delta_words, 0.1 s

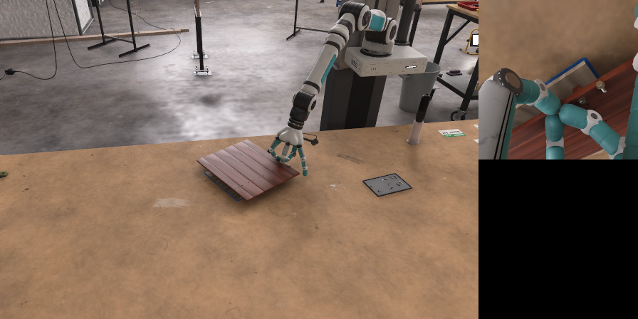R 161 833 1209, -31 91 -26, -72 -41 -56, 3, tips 0 -11 130, 100 -32 139, 7 5 128, -8 5 128, -99 -32 140. Base. Camera 864, 0 56 83, 100 0 0

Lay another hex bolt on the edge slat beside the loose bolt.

R left 2 near 1 tipaway 0 open 18t500492502i507497495m504511505r496511505l493497495 B500500500
